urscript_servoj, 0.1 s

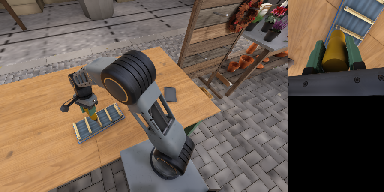R joints -33 26 100 18 58 67, 415 285 230, -19 18 -96, 69 72 0, 36. Torso joints 514. Base. Camera 9 138 773, 56 -23 -79, -38 -92 0
servoj([-0.5719, 0.4595, 1.7477, 0.3062, 1.0142, 1.1650])
rq_move(158)
set_torso([0.514])
set_base([0.000, 0.000, 0.0000])

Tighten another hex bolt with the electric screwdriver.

servoj([-0.5710, 0.4594, 1.7521, 0.3067, 1.0097, 1.1630])
rq_move(185)
